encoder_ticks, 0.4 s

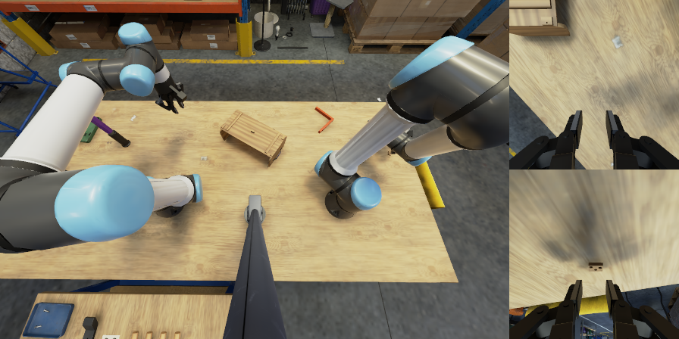R joints -52 9 142 167 115 -124, 342 -727 57, -18 -46 -87, 93 -36 0, 30. L joints -9 -19 118 100 90 48, 427 341 259, 1 -1 -100, -84 54 -1, 30. Camera -103 0 839, 38 0 -93, 1 -100 0
1459,2156,3660,3949,3358,636,30,1949,1836,3394,3180,3072,2599,30

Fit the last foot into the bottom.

1453,2176,3660,3973,3356,629,30,1949,1836,3394,3180,3072,2598,30
